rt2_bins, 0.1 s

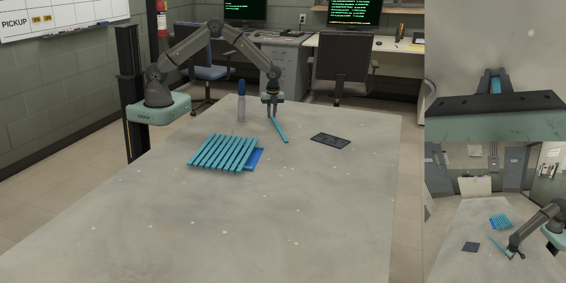R 607 188 13, 0 0 -100, 86 51 0, 17. Base. Camera 1150 -1594 725, -41 81 -42, 90 44 -2

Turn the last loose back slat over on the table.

0 128 128 128 128 128 128 139 128 128 128
